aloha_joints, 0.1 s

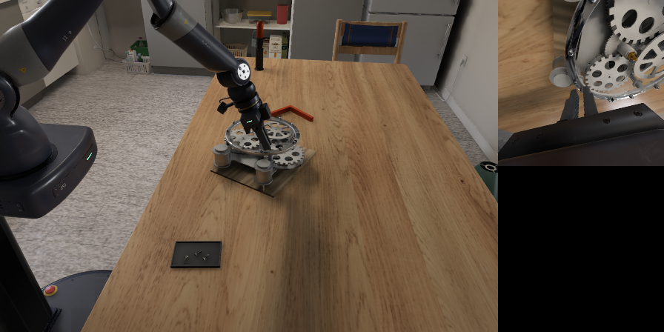R joints -32 62 72 -28 28 56, 601 277 890, 41 -1 -91, 1 100 -1, 12. Torso joints 594. Base. Camera 643 -616 1439, -8 81 -57, 99 11 1
[-0.555, 1.074, 1.265, -0.493, 0.488, 0.975, 0.11, 0.594, 0.000, 0.000, 0.000]

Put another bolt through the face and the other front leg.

[-0.542, 1.037, 1.271, -0.412, 0.560, 0.956, 0.12, 0.594, 0.000, 0.000, 0.000]
